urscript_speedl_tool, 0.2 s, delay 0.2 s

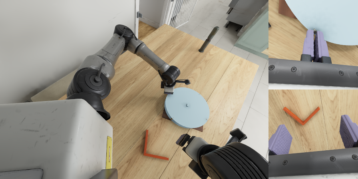R 199 397 -12, 12 98 12, 70 0 -71, 94. L 226 601 327, 20 98 -5, -22 0 -98, 5. Base. Camera 671, 0 87 50, 100 0 0

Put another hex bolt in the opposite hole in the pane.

speedl(in_tool([0.000, 0.000, 0.000, 0.00, 0.00, 0.00]), a=5) # right
rq_move(0) # right
speedl(in_tool([-0.001, 0.000, 0.003, 0.00, 0.00, 0.00]), a=5) # left
rq_move(254) # left
set_base([0.000, 0.000, 0.00])
